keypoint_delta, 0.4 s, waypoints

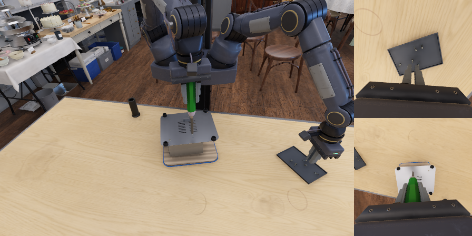R 16 343 476, 0 100 0, -99 0 -10, 27. L 459 614 414, -1 100 0, -2 0 100, 7. Camera 657, -6 66 75, 100 8 0

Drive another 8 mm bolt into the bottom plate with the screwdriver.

R500502501474499497528500502 L501504500500501504500501495
